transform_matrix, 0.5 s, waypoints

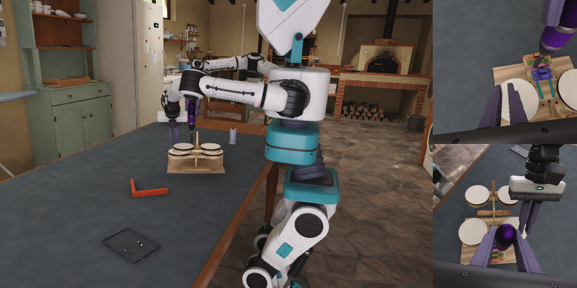R 523 -146 1008, -13 60 -79, 98 21 0, 35. L 579 -70 885, 16 -47 -87, -93 -36 3, 13. Base. Camera -5 1240 1311, 27 -92 -29, -96 -29 4
right matrix: -0.167 0.978 -0.125 0.523 0.775 0.209 0.597 -0.146 0.610 0.003 -0.792 1.008; gripper: 0.035
left matrix: 0.326 -0.932 0.157 0.579 -0.805 -0.362 -0.470 -0.070 0.495 0.026 -0.869 0.885; gripper: 0.013
base: 0.000 0.000 0.000

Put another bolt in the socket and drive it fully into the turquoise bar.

right matrix: -0.168 0.978 -0.126 0.523 0.775 0.210 0.597 -0.145 0.610 0.003 -0.793 1.006; gripper: 0.025
left matrix: 0.337 -0.922 0.192 0.585 -0.798 -0.388 -0.462 -0.073 0.500 0.003 -0.866 0.855
